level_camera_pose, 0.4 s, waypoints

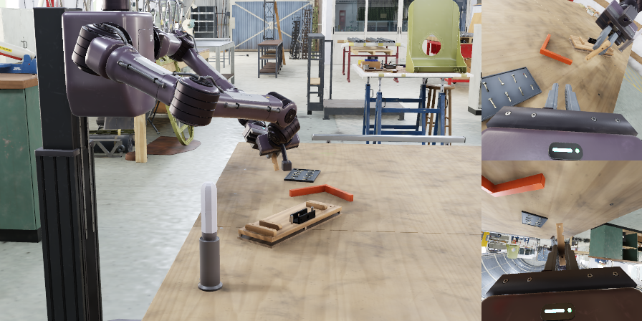R 94 377 1752, -8 51 86, -96 19 -20, 12. L 97 421 1921, 34 49 -80, -80 -29 -52, 13. Base. Camera 1265, 0 22 97, 100 0 0
R523594688492551586404519480012 L524605730534549420420471448013 B500500500

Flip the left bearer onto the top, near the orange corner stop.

R534597673503583555414531459000 L535609734540574445449468420013
